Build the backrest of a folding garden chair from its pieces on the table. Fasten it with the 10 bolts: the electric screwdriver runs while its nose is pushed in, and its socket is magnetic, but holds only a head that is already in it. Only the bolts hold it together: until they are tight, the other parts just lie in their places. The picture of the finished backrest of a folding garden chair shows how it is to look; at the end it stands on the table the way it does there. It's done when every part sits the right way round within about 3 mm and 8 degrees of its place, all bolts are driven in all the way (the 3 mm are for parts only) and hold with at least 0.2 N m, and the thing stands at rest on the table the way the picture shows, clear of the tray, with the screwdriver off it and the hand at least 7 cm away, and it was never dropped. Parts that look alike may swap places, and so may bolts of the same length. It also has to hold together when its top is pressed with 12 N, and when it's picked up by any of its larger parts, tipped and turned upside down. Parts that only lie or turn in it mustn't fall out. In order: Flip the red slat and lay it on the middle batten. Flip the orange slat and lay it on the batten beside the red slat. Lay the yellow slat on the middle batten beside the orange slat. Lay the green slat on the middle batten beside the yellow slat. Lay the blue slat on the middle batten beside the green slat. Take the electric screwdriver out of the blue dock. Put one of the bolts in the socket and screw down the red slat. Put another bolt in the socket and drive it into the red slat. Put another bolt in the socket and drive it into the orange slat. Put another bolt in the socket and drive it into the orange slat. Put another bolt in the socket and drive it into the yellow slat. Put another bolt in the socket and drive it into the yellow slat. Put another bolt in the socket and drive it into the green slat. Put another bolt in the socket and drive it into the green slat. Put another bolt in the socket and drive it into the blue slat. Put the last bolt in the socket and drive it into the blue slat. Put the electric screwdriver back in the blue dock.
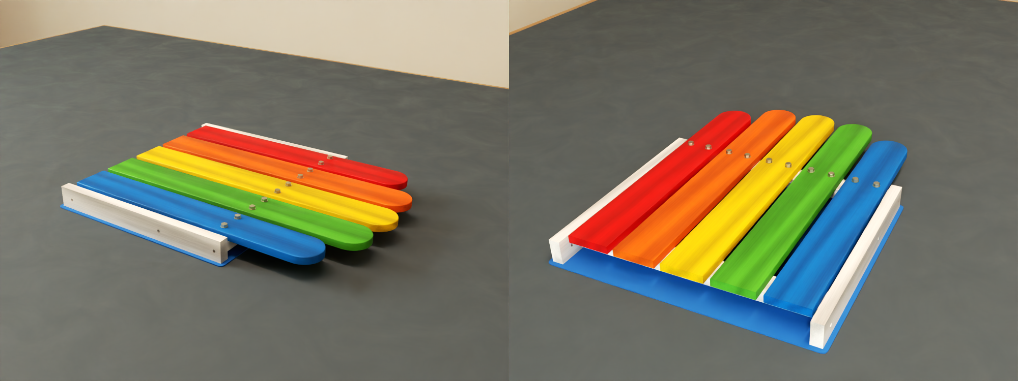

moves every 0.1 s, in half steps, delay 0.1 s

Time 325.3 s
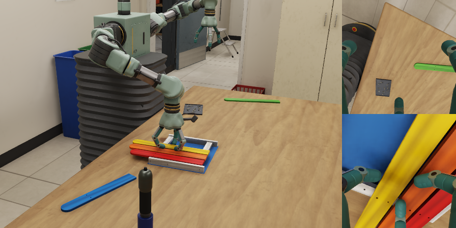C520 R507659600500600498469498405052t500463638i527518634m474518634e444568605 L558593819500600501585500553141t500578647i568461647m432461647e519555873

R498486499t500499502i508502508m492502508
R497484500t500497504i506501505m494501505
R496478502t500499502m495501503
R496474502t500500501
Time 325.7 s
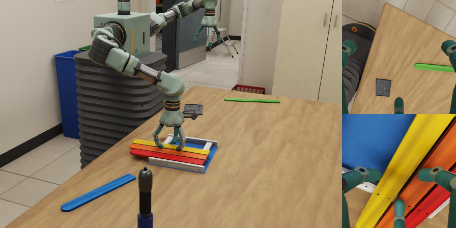C520 R507656600500600498469498405064t500461641i535520643m465520642e443567605 L559593819500600501585500553141t500578647i568461647m432461647e519555873

R497474500i499500499m500500499
hold
Rt500499500m501499499
hold
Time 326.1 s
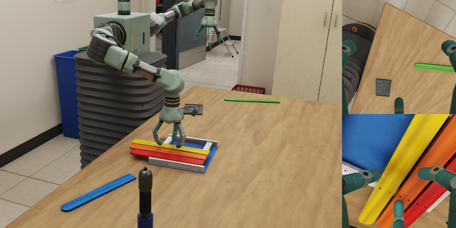C520 R507653600500600498469498405064t500462642i535520642m465520642e442566605 L558593819500600501585500553141t500578647i568461647m432461647e519555873

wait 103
Lt500501500i501500500
Lt500502500i502499500m498499500
Lt500503500i503498500m497498500
hold
hold
Lt500501500
hold
hold
hold
hold
hold
hold
R499494502 L501500498t500494500i495503500m505503500
R498488503 L510504493500496500500t500493501i497502501m503502501
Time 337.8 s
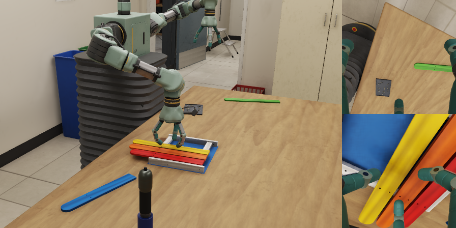C520 R507653600500600498469498405064t500461642i535520642m465520642e442566605 L559593819500600501585500553142t500582647i571459647m429459647e519555873

R495476504500502500500 L520512485500490500500t500492502i490506503m510506503
R489458505500504500500 L537524475500482500500t500484504i478513505m522513505
R483442510500508500500 L549534466500476500500t500485503i477513504m523513504
R475422514500512500500 L564546455498470499500t500478502i470517501m530517501
